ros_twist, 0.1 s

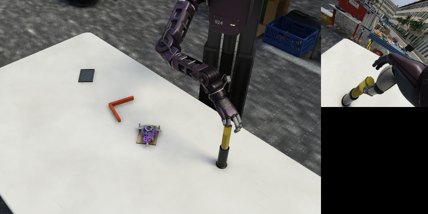R 541 151 240, -2 19 -98, 62 78 13, 57, tips 13 4 104, 20 74 105, 5 74 105, -8 34 55, -18 33 50. Base. Camera 1515 258 1164, -69 -28 -66, -38 93 1

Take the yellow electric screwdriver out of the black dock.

twist: {linear: {x: 0.000, y: 0.000, z: 0.000}, angular: {x: 0.00, y: 0.00, z: 0.00}}
gripper: {position: 0.056}
thumb: {thumb_x: 0.000, thumb_y: 0.000, thumb_z: 0.000}
index: {index_x: 0.000, index_y: 0.000, index_z: 0.000}
middle: {middle_x: 0.000, middle_y: 0.000, middle_z: 0.000}
ring: {ring_x: 0.000, ring_y: 0.000, ring_z: 0.000}
little: {little_x: 0.000, little_y: 0.000, little_z: 0.000}
cmd_vel: {linear: {x: 0.000, y: 0.000}, angular: {z: 0.00}}
